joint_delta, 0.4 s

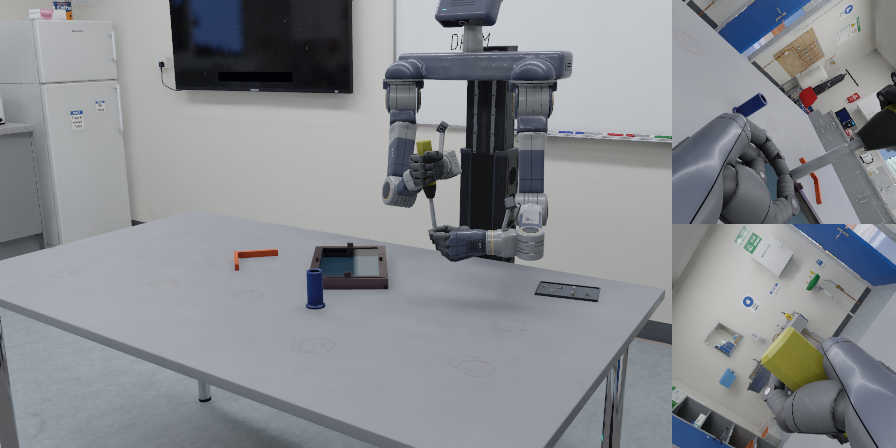R joints -30 28 -26 86 114 46 -20, 555 163 338, 64 76 12, 77 -64 3, 0, tips 35 62 104, 20 35 71, 5 34 72, -9 29 69, -21 29 69. L joints 26 21 -5 62 91 -87 0, 509 132 159, -22 -97 5, -97 23 9, 0, tips 19 -39 107, 19 -51 108, 7 -45 63, -10 -43 56, -22 -42 51. Torso joints 586. Base. Camera 1998 937 602, -78 -58 -24, -59 81 -2

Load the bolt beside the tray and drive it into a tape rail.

R499501501502504502494500t498511493i501509480m500509481r498512478l499511475 L499500501504503500502500t502483490i503515489m500500500r500500500l500500500 B500500500
